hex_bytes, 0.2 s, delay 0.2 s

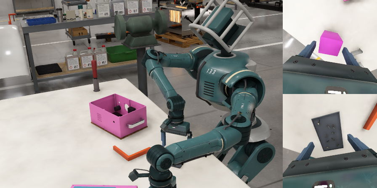R 119 774 1267, 0 100 0, -88 0 48, 110. L 26 722 782, 0 100 0, 54 0 84, 87. Base. Camera 833, -2 38 93, 100 5 0

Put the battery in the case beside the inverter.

80080080080080080000680280084A80080080035B800800800
